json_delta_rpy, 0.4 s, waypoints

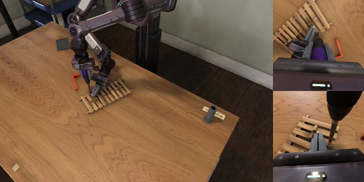R 512 46 36, 81 12 -57, 14 -99 0, 2. L 513 14 169, 0 0 -100, 51 -86 0, 31. Base. Camera 994 727 964, -53 -40 -75, -61 79 1

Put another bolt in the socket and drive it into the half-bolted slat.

{"right": {"position": {"x": -0.4, "y": -0.6, "z": -7.7}, "rotation": {"roll": 0.0, "pitch": 0.1, "yaw": 0.1}, "grip": 0.00}, "left": {"position": {"x": -0.4, "y": 0.9, "z": -2.4}, "rotation": {"roll": 0.3, "pitch": 0.1, "yaw": 0.0}, "grip": 0.00}}
